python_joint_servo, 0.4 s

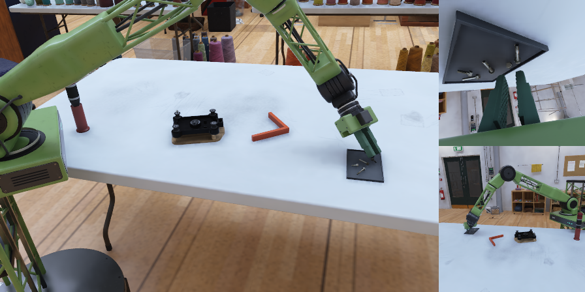R joints 12 61 83 -75 44 -51, 1003 -372 24, 13 -72 -68, 98 17 0, 14. Torso joints 616. Base. Camera 283 -1081 653, 29 80 -52, 93 -37 -7
arm.servo_j([0.215, 1.060, 1.452, -1.314, 0.769, -0.887])
arm.gripper.move(0.014)
torso.move(0.616)
base.move(0.000, 0.000, 0.000)

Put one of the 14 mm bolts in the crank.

arm.servo_j([0.213, 1.083, 1.426, -1.284, 0.794, -0.879])
arm.gripper.move(0.013)
